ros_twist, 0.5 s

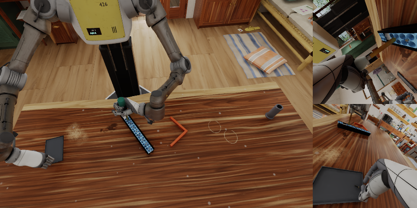R 668 -344 35, -10 -6 -99, 27 96 -8, 0, tips 18 39 122, 19 62 123, 7 47 80, -11 43 71. L 512 7 171, 35 -94 -5, 94 34 3, 0, tips 22 -64 115, 22 -41 72, 6 -40 72, -10 -37 66. Base. Camera 954 203 869, -56 4 -83, 11 99 -2

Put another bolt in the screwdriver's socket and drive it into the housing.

right_twist: {linear: {x: 0.000, y: 0.000, z: 0.000}, angular: {x: 0.00, y: 0.00, z: 0.00}}
right_gripper: {position: 0.000}
right_thumb: {thumb_x: 0.000, thumb_y: 0.000, thumb_z: 0.000}
right_index: {index_x: 0.000, index_y: 0.000, index_z: 0.000}
right_middle: {middle_x: 0.000, middle_y: 0.000, middle_z: 0.000}
right_ring: {ring_x: 0.000, ring_y: 0.000, ring_z: 0.000}
left_twist: {linear: {x: -0.001, y: 0.000, z: -0.002}, angular: {x: 0.00, y: 0.00, z: 0.00}}
left_gripper: {position: 0.000}
left_thumb: {thumb_x: 0.000, thumb_y: 0.000, thumb_z: 0.000}
left_index: {index_x: 0.000, index_y: 0.000, index_z: 0.000}
left_middle: {middle_x: 0.000, middle_y: 0.000, middle_z: 0.000}
left_ring: {ring_x: 0.000, ring_y: 0.000, ring_z: 0.000}
cmd_vel: {linear: {x: 0.000, y: 0.000}, angular: {z: 0.000}}
